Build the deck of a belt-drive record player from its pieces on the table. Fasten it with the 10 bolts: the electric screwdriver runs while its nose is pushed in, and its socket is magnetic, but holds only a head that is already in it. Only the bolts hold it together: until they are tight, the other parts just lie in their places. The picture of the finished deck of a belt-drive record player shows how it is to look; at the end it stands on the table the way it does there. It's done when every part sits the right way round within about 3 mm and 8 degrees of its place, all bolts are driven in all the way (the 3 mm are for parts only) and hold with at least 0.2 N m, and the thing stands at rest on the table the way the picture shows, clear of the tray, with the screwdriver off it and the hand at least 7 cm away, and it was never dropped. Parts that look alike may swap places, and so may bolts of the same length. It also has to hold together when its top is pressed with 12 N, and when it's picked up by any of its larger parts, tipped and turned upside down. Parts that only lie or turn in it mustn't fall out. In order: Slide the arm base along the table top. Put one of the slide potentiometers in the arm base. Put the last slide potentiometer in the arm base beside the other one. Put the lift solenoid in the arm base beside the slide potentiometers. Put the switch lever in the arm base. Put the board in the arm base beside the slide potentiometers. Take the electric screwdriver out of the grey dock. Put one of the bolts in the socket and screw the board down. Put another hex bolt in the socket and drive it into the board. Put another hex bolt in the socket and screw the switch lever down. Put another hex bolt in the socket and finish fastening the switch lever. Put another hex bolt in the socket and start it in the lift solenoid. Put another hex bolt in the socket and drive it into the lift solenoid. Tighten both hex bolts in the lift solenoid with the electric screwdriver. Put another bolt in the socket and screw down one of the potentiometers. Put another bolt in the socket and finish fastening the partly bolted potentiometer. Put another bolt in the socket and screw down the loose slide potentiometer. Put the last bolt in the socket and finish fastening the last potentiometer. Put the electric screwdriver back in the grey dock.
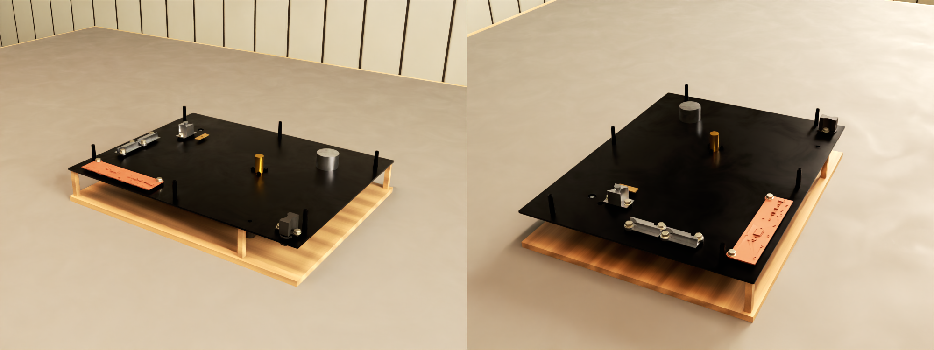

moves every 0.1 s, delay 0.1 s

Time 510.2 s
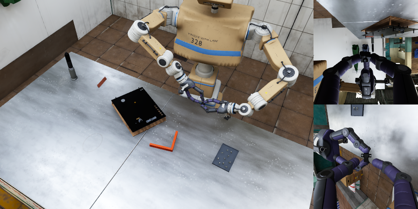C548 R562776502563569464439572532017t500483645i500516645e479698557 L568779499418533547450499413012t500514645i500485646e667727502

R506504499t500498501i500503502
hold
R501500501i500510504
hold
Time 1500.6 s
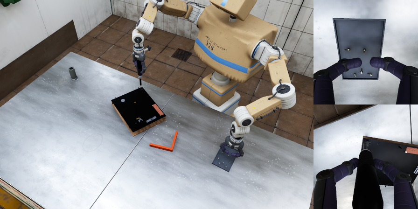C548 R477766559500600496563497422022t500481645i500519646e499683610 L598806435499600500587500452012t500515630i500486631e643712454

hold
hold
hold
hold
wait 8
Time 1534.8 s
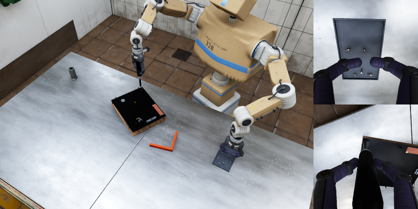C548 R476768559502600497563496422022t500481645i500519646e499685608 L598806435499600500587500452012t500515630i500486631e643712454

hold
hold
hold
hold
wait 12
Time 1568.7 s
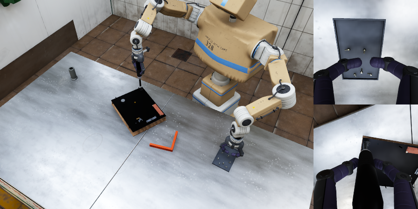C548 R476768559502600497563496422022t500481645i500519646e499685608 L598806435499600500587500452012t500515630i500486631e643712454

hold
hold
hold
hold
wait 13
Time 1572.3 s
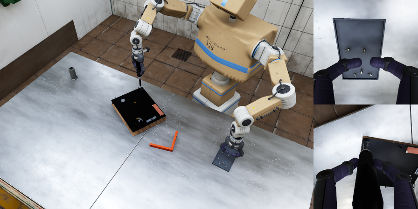C548 R476768559502600497563496422022t500481645i500519646e499685608 L598806435499600500587500452012t500515630i500486631e643712454

hold
hold
hold
hold
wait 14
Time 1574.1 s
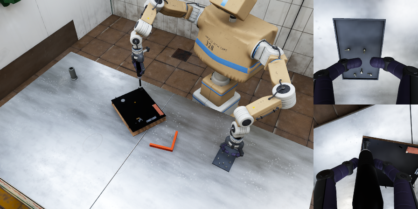C548 R476768559502600497563496422022t500481645i500519646e499685608 L598806435499600500587500452012t500515630i500486631e643712454

hold
R500500503
R500503504
R500503504
hold
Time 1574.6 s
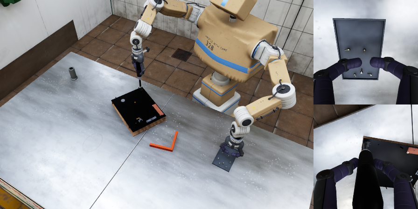C548 R476769559502600497563496422022t500481645i500519646e499686608 L598806435499600500587500452012t500515630i500486631e643712454

hold
hold
hold
hold
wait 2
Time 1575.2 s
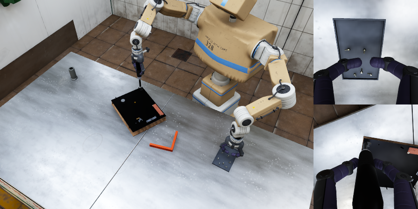C548 R476769559502600497563496422022t500481645i500519646e499686608 L598806435499600500587500452012t500515630i500486631e643712454

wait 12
R501498501
hold
R502499501
R502500502
R501501502
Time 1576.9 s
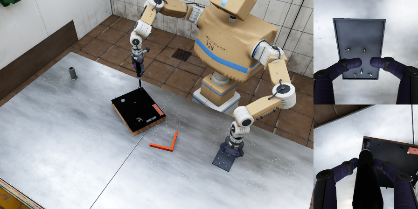C548 R476770559502600497563496422022t500481645i500519646e499686608 L598806435499600500587500452012t500515630i500486631e643712454

R501500502
R501500501
R502500501
R502500501
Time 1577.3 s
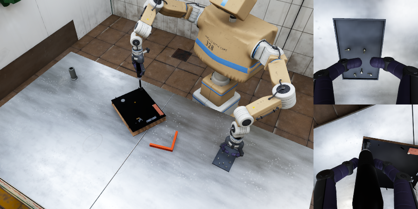C548 R476771559502600497563496422022t500481645i500519646e498687608 L598806435499600500587500452012t500515630i500486631e643712454

R502501501
R501501501
R500500502
R500500503
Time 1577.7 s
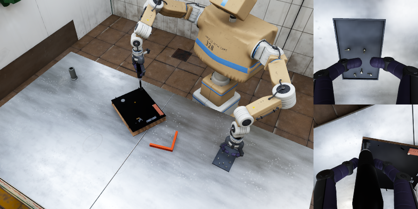C548 R476772559502600497563496422022t500481645i500519646e498687608 L598806435499600500587500452012t500515630i500486631e643712454

R501501503
R501502502
R501498502
hold
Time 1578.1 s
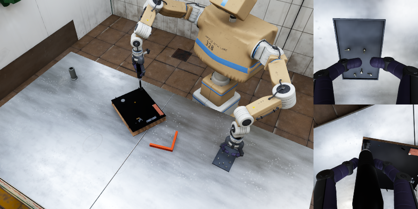C548 R476772559502600497563496422022t500481645i500520646e498687608 L598806435499600500587500452012t500515630i500486631e643712454

hold
hold
hold
hold
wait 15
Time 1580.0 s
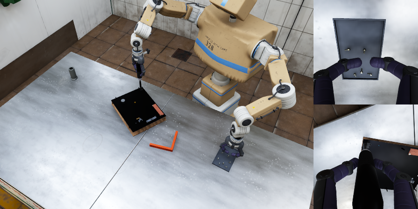C548 R476772559502600497563496422022t500481645i500520646e498687608 L598806435499600500587500452012t500515630i500486631e643712454

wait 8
R500498501
R500499501
R500499502
hold
R500500502
R501500502
hold
hold
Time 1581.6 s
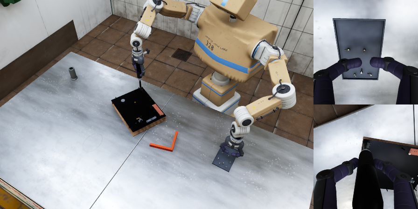C548 R476772559502600497563496422022t500481645i500520646e498688608 L598806435499600500587500452012t500515630i500486631e643712454

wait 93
R500499502
R500499503
R501499504
hold
R501500502
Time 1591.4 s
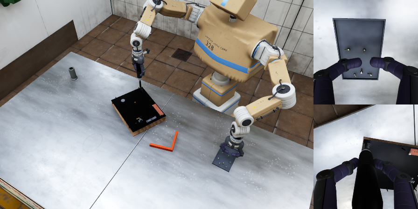C548 R476772560502600496563496422022t500481645i500520646e498688609 L598806435499600500587500452012t500515630i500486631e643712454

hold
hold
hold
hold
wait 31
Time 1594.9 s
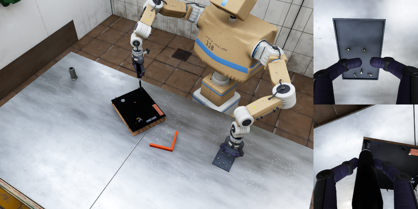C548 R476772560502600496563496422022t500481645i500520646e498688609 L598806435499600500587500452012t500515630i500486631e643712454

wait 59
R501499502
hold
hold
hold
hold
hold
hold
hold
hold
hold
hold
hold
hold
hold
hold
hold
hold
hold
hold
hold
hold
hold
hold
hold
hold
hold
hold
hold
hold
hold
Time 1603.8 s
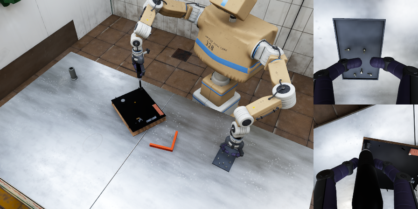C548 R476772560502600496563496422022t500481645i500520646e498688609 L598806435499600500587500452012t500515630i500486631e643712454

hold
hold
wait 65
R500500501
R500502501
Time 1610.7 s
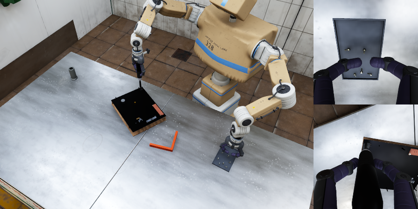C548 R476772560502600496563496422022t500481645i500520646e498688609 L598806435499600500587500452012t500515630i500486631e643712454

R501506502
R501508502
R501507502
R500507502
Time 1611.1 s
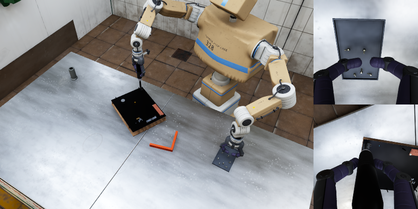C548 R476773559502600496563496422022t500481645i500520646e497689609 L598806435499600500587500451012t500515630i500486631e643712454

R500508502
hold
R500508503
R500509503
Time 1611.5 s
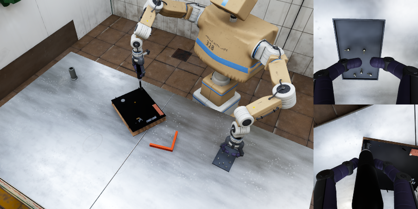C548 R476774559502600496563496422022t500481645i500520646e497689608 L598806435499600500587500451012t500515630i500486631e643712454

hold
Ri500459477
hold
hold
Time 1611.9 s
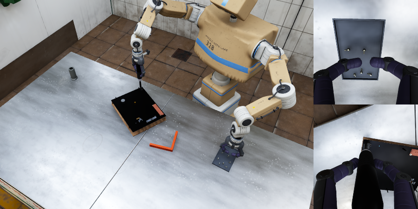C548 R476774559502600496563496422022t500481645i500520646e497689608 L598806435499600500587500452012t500515630i500486631e642712454

hold
R501509502
hold
hold
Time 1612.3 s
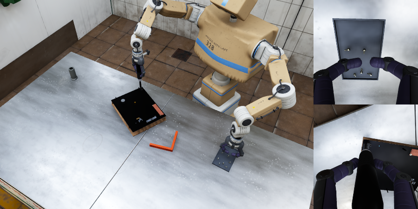C548 R476774559502600496563496422022t500481645i500520646e497689608 L598806435499600500587500451012t500515630i500486631e642712454

hold
hold
hold
hold
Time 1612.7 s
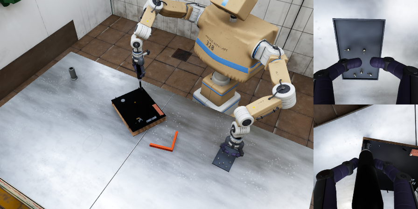C548 R476774559502600496563496422022t500481645i500520646e497689608 L598806435499600500587500452012t500515630i500486631e642712454

hold
R500509503
hold
hold
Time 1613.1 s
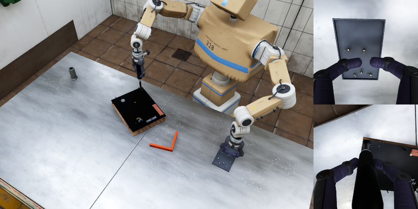C548 R476774559502600496563496422022t500481645i500520646e497689608 L598806435499600500587500452012t500515630i500486631e642712454

hold
hold
hold
hold
